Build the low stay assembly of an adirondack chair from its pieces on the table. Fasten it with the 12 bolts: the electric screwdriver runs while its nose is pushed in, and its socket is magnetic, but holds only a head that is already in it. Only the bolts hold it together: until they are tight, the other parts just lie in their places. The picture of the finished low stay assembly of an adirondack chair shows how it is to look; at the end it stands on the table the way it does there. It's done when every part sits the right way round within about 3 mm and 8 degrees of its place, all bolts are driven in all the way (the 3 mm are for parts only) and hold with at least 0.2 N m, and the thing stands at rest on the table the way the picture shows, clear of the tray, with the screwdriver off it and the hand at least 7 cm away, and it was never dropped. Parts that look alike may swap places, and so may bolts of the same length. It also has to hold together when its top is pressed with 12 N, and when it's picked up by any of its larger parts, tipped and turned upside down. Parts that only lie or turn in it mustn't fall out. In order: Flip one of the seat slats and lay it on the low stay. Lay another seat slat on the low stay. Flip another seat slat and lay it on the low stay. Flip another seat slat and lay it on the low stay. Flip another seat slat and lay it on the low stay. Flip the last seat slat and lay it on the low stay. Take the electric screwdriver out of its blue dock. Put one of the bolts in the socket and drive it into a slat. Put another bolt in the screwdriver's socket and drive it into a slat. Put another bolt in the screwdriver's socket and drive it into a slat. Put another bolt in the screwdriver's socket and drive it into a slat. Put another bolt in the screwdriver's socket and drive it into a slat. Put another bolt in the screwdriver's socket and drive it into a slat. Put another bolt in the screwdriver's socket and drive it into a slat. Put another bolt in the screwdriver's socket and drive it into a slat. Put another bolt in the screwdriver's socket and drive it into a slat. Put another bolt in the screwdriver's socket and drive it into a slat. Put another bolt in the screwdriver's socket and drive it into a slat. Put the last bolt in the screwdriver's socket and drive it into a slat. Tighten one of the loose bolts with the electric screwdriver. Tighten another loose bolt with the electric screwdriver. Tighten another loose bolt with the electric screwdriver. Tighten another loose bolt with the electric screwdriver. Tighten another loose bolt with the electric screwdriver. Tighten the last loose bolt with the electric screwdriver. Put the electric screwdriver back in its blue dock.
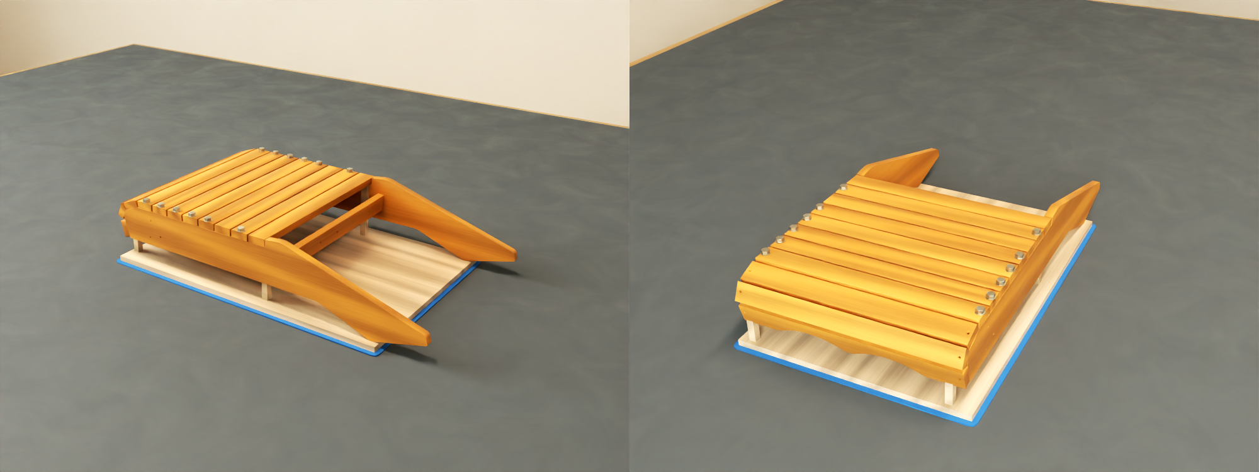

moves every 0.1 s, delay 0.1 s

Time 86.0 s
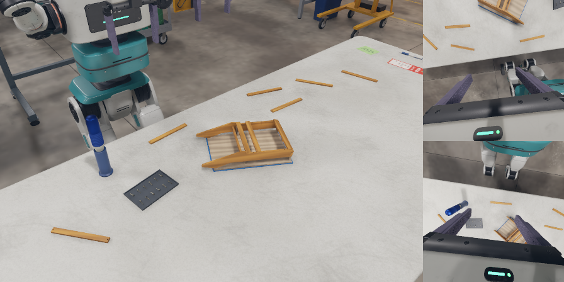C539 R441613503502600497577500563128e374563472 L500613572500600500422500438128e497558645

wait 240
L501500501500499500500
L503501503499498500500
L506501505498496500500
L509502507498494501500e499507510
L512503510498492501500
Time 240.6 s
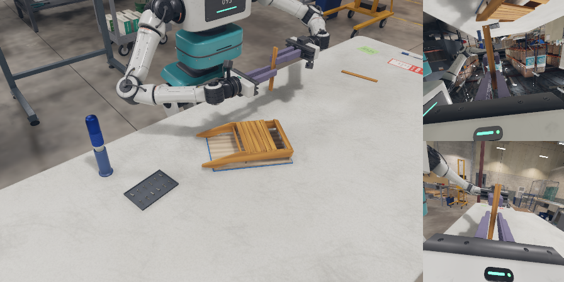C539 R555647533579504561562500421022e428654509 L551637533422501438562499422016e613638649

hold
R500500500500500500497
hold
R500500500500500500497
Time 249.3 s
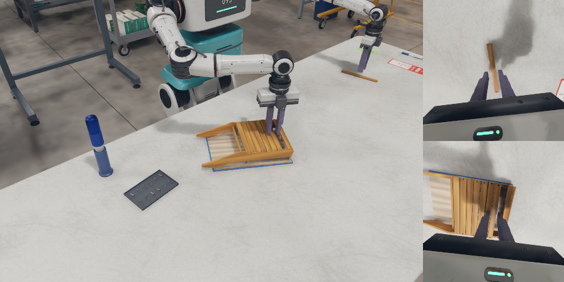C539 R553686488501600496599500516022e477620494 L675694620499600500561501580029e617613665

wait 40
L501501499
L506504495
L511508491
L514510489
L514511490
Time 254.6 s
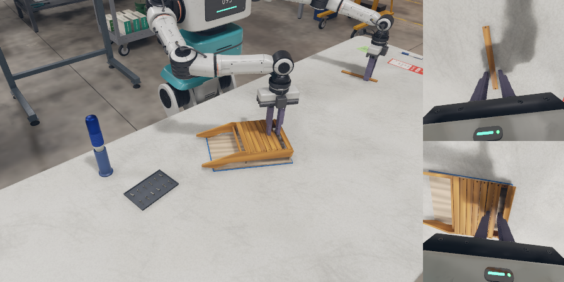C539 R553686488501600496599500516022e477620494 L682703615499600500561501580029e619619651

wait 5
L500500500500500500495
hold
hold
L500500500500500500495
hold
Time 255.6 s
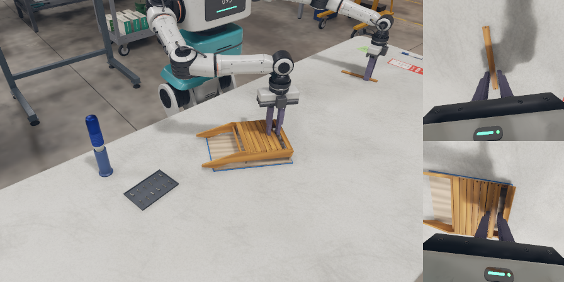C539 R553686488501600496599500516022e477620494 L682703615499600500561501580019e619619651

L500500500500500500495
hold
L500500500500500500495
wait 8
R500497500 L500495499
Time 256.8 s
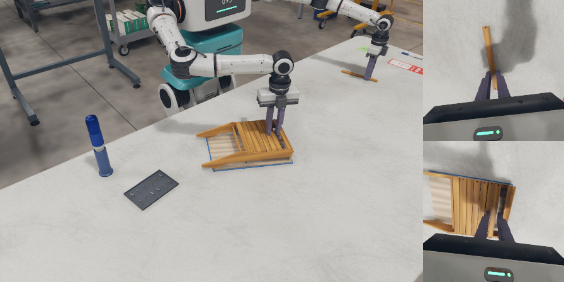C539 R553686488501600496599500516022e477620494 L682703615499600500561501580016e619619651

R500491500 L498484499500501501500
R500485501501501499500 L492476495498503502500
R500482504503503497500 L482475487496507505500
R501482508506506494504 L471478480494512508500
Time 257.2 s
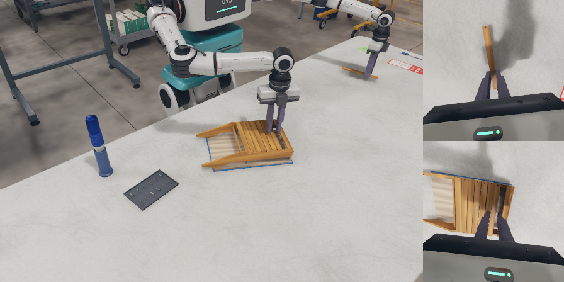C539 R553682488501600496599499515022e477618493 L681697614498600499562503578016e619616654

R501486511509509491500 L462481475491515510500
R501490514511510489500 L458482473489516510500
R500491515511510489500 L456483474489516510500
R500490515512510489500 L456484474488516509500
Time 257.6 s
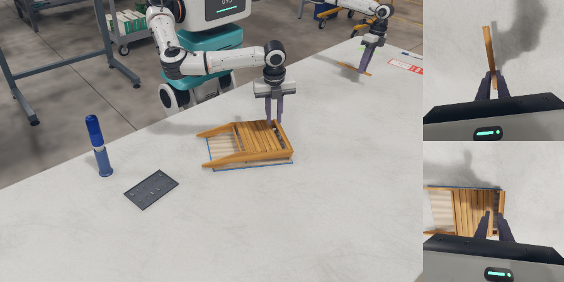C539 R554675493516598509599484500026e466620491 L663686602482598487577522559016e618614660

R501491515513510489500 L457486474487515509500
R501491515514510490500 L457486473486515509500
R500490515514510490500 L456484474486515508500
R500489515514509490503 L457483475485515507500
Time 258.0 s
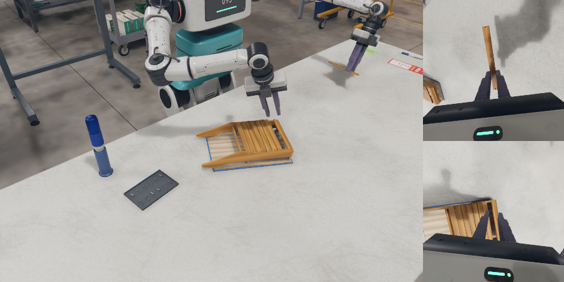C539 R554671499532592522594471483026e458624490 L646680592468592476584539537016e617614664

R500488516515509491500 L459482475484514507500
R500487516515509491500 L461483475484513507500
R500487515515508491500 L460484475484513506500
R499488514516507492503 L458484474483513505500
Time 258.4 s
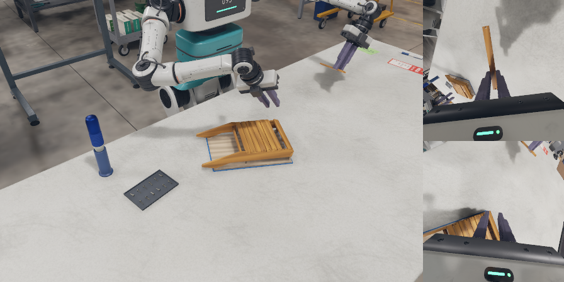C539 R554666506548580535586465463026e447629491 L628672581454581464585552508016e616615666

R498489514517507492497 L458482474482512504500
R498489515517507492500 L459481474482511504500
R499488514517506493500 L460480474482511504500
R499488514517506493500 L460481474481510504500
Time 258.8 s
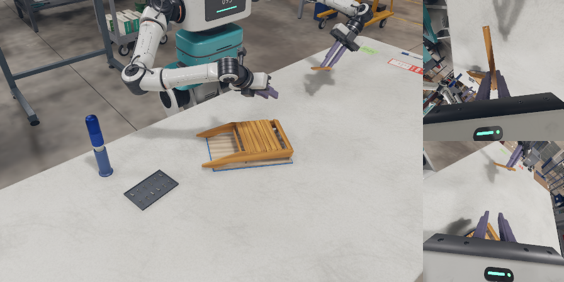C539 R553661512562563547576466445026e438635494 L610664570442567454581555478016e615616668

R498488514517505493500 L460481475480509504500
R497488514518504493500 L460481476480508503500e500505498
R498488514518504493500 L461482477480508502500
R498488513518503493505 L461482477480507502500
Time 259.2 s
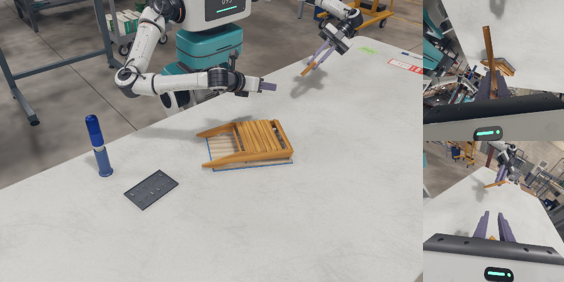C539 R552655519572540557568477430026e429642500 L590655557431547445572546449016e615620666

R498487513518503494500 L460482477480506502500
R499488512516502495500 L461481476479505502500
R499490510514501495500 L461480475479505502500
R498492508512501495497 L462480475479504502500
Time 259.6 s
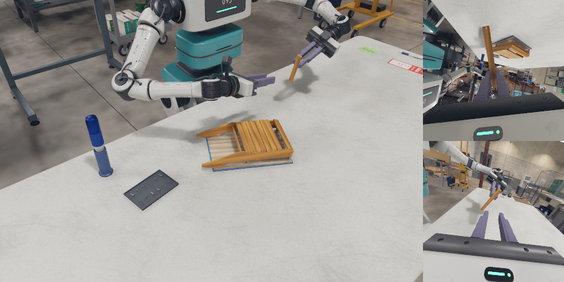C539 R552650524577521561563489423031e426646503 L575648548425530441566531432016e615625663

R498493507510501496500 L462481475479503501500
R498494506508500497500 L464483478481502501500
R499496504506500498500 L471486481484500501500
R500498502 L479490485488500501500
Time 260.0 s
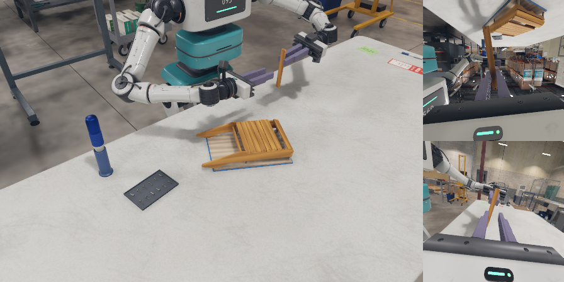C539 R551647528578506562562498422028e425651508 L556639537422508438562507422016e612638652

L486493490492500501500
L491496494495500500500
hold
L499499500
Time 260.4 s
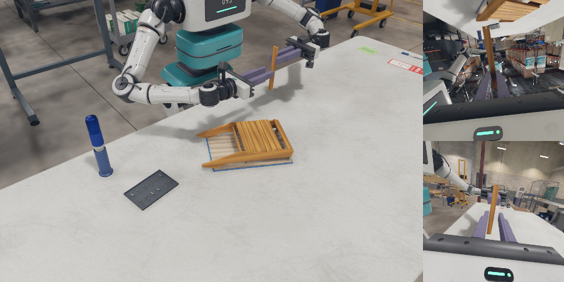C539 R551646528578505562562499421028e425651508 L551636532422501438562499422016e611642649

hold
hold
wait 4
R500500501
R503499505501500500500
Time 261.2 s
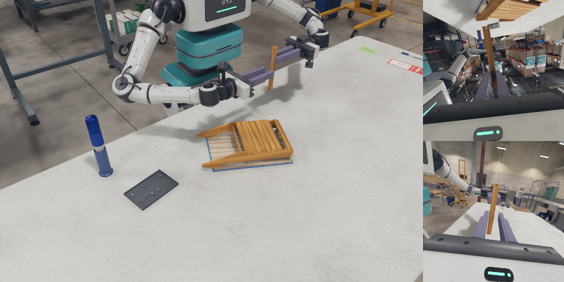C539 R551646528578505562562499422028e425651508 L551636532422501438562499422016e611642649

R507499509501500499500
R509499510
R508499508
R505499504
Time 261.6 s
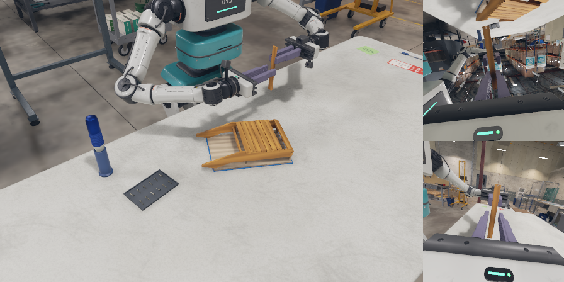C539 R554646532578503562562499422028e427653508 L551636532422501438562499422016e611642649

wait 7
R500500500500500500497
hold
hold
hold
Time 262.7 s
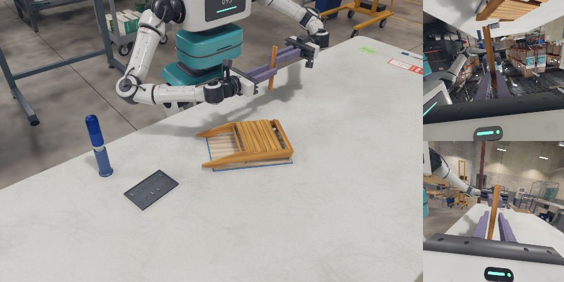C539 R555646532578503562562499422028e428653508 L551636532422501438562499422016e611642649

hold
R500500500500500500497
hold
R500500500500500500497
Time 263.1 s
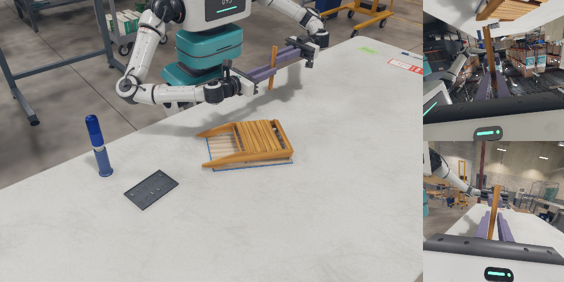C539 R555646532578503562562499422022e428653508 L551636532422501438562499422016e611642649

hold
R500500500500500500497
hold
R500500500500500500497
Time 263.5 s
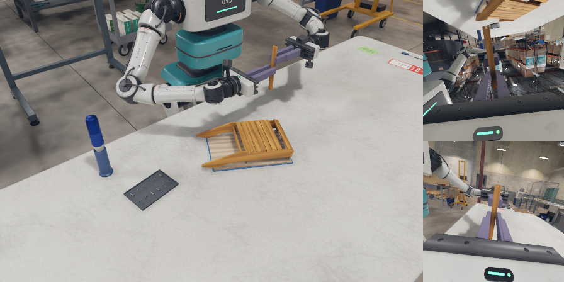C539 R555646532578503562562499422016e428653508 L551636532422501438562499422016e611642649

hold
R500500500500500500497
R500500500500500500497
R500500500500500500497
hold
R500500500500500500497
hold
L500500500500500500514
L500500500500500500513
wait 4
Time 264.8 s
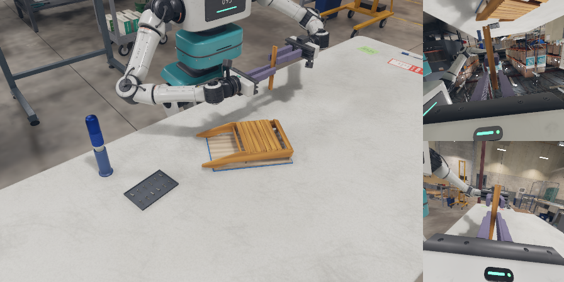C539 R555646532578503562562499422016e428653508 L551636532422501438562499422029e611642649

hold
L503500502e501496503
L506500505
L510500509
L512500511
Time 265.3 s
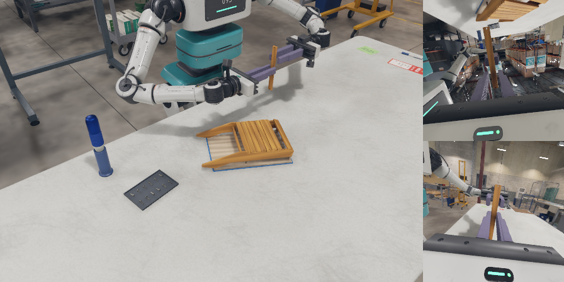C539 R555646532578503562562499422016e428653508 L553636535422501438562499422029e611640652

L509500508
hold
hold
hold
hold
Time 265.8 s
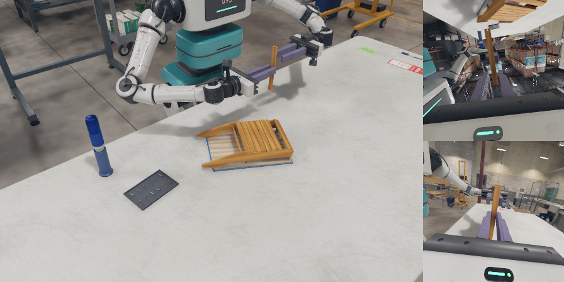C539 R555646532578503562562499422016e428653508 L555636537422501438562499422029e611640654

R497500497 L503500502
R489502490499500500500 L511500507
R486505484494500502500 L519504513502500497500
R492511482486499505500 L521511518507500491500
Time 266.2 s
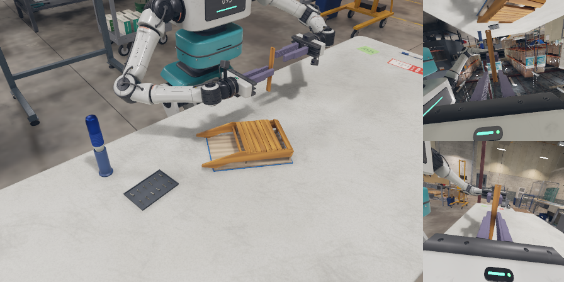C539 R551647528578507562562497422016e425651508 L560637540422503438562499422029e612638657

R500515482479498507500 L519517520511500486500
R505519483476497508500 L518522522513500483500
R507520482474496509500 L519523523514501482500
R507518481473495510500 L520523523515501481500
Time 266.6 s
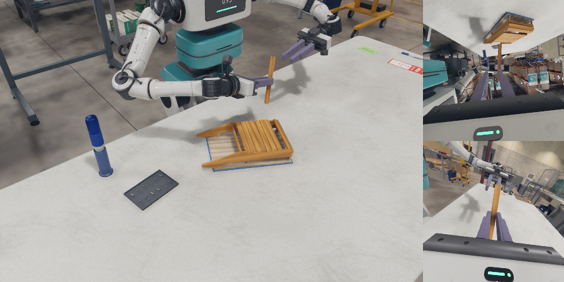C539 R552654520573536558567478429016e429642500 L568646550426533441562499421029e614626664

R507517479474494510500 L521522523516500481500
R506515479475492510500 L521522523516500481500
R505514479475491511500 L522522523515500481500
R504513479476490512500 L522521523515500481500
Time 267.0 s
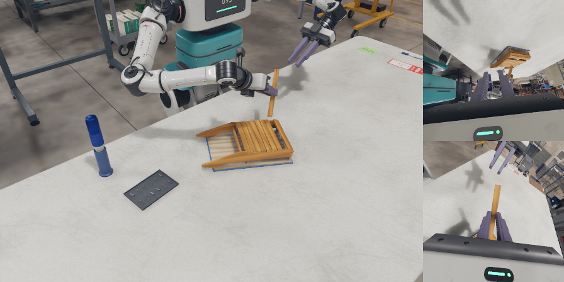C539 R555661511559567545579465449016e441634493 L578656560440565453562500421029e615618666

R504513479477489512500 L523520524515500481500
R504514479477489512500 L524519525515500481500
R503515480478488513500 L523518527515501481500
R503516480479487514500 L523518526516501481500
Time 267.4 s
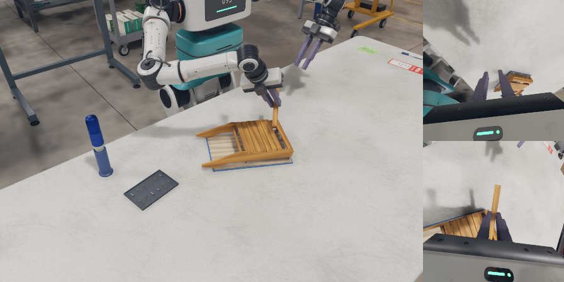C539 R557668502538588527592468477016e457625490 L588665572463588471561500421029e616615665

R504518480480486515500 L523518524515500481500
R505520480482486515500 L522516523514500482500
R504519481484487514500 L519513523513500484500
R502516484487489512500 L516511519511500486500
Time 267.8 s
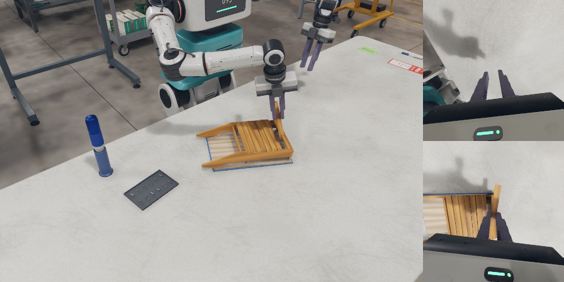C539 R558676493513599507599486504016e474619492 L598672582488599491562501421029e617615661

R501512488490491510500 L512509515509500489500
R501509492493493507500 L508506510506500493500e502498495
R501506495496496504500 L505504506503500496500
R500503498498499502500 L502502502502500498500
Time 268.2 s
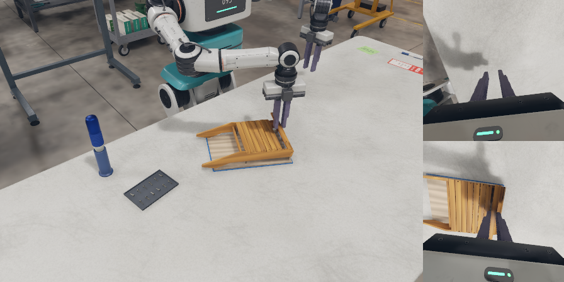C539 R559680489502600497599499515016e482617495 L602675587500600501562501421029e618615659

R500501500
L500500500
hold
R500500500
hold
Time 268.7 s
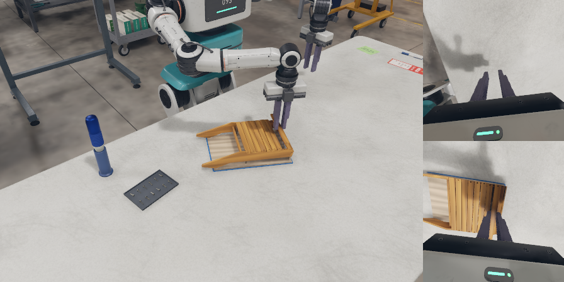C539 R559681489501600496599499515016e482617495 L603675588500600502562501421029e618615659

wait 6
R500502500
R498508501
R497512501
R497510500
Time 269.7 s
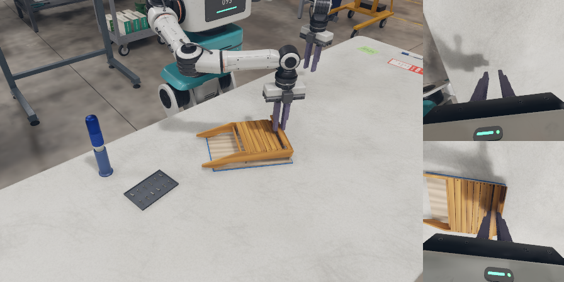C539 R558684489501600496599499515016e481619495 L603675588500600502562501421029e618615659

R499506499
R500505500
R501504500
hold
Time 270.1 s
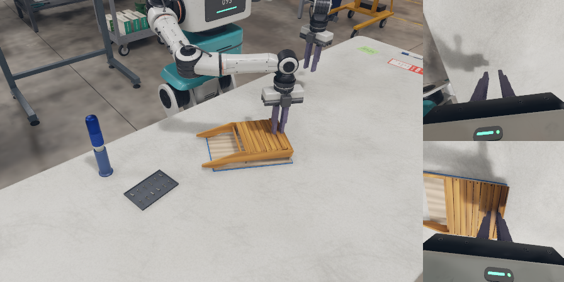C539 R558686489501600496599499515016e481620495 L603675588500600502562501421029e618615659

hold
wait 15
R499500500500499500506
hold
hold
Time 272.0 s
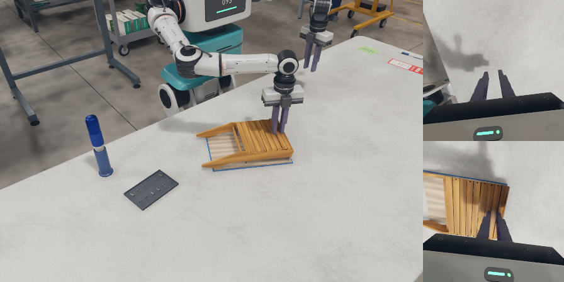C539 R558686489501600496599499516016e481620495 L603675588500600502562501421029e618615659

hold
hold
hold
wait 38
R501495501
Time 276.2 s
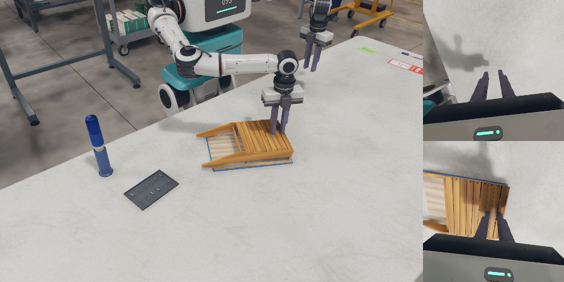C539 R558686489501600496599499516022e481620495 L603675588500600502562501421029e618615659

R502485501
R502477500
R500475500
R499478500
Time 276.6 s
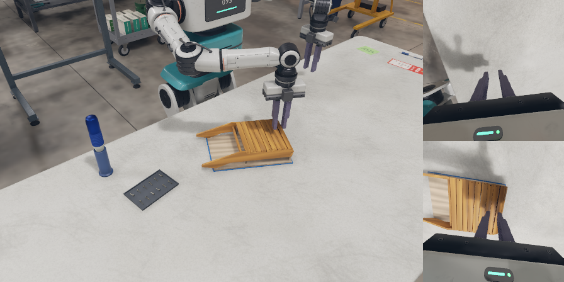C539 R558678489501600496599499516022e482616495 L603675588500600502562501421029e618615659

R499483500
R500490500
R500496500
hold
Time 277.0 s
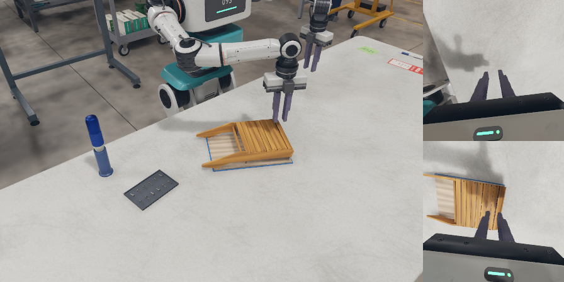C539 R558673489501600496599499516022e482613494 L603675588500600502562501421029e618615659

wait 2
B498500499
R497500498500501500500 L499500497500501500500 B491500491
R490500495500503500500 L498500492500502500500 B479500479
R482499492500504500500 L495499486499504500500 B465501467
